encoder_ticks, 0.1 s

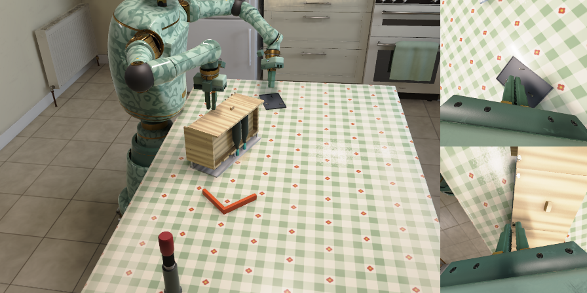R joints 123 76 -108 138 -118 107 -57, 349 -298 957, 0 0 -100, 100 -9 0, 10. L joints 98 45 -106 96 124 -57 98, 527 143 848, 3 -50 -86, -67 63 -39, 2. Torso joints 261. Base. Camera 699 -1741 1723, -18 82 -54, 98 19 -4
3449,2912,820,3623,706,3271,1394,10,3158,2563,846,3137,3453,1397,3158,2,261,0,0,2048

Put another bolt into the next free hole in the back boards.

3450,2911,821,3622,707,3273,1393,10,3095,2598,935,3168,3477,1390,2884,0,261,0,0,2048
